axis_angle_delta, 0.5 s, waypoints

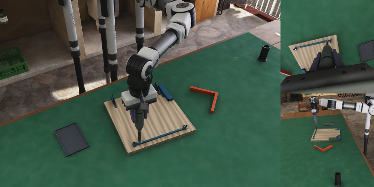R 506 -593 165, 0 0 -100, -64 -77 0, 35. Base. Camera 825 -1199 896, -34 66 -67, 89 46 0

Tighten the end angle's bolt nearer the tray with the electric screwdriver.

position: -0.2 -0.1 1.0; rotation: -0.78 -0.62 0.01 0.4; gripper: 0.0
base: 0.0 0.1 0.0
